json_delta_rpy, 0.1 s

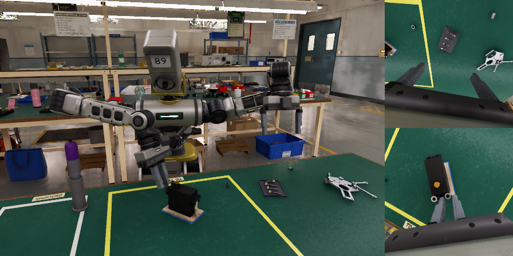R 459 -32 849, 23 27 -94, 77 -64 0, 18. L 385 379 981, 25 0 -97, -1 100 -1, 110. Base. Camera 1174 -16 1234, -95 10 -28, 11 99 -1

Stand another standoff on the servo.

{"right": {"position": {"x": -1.3, "y": -1.3, "z": 3.9}}}
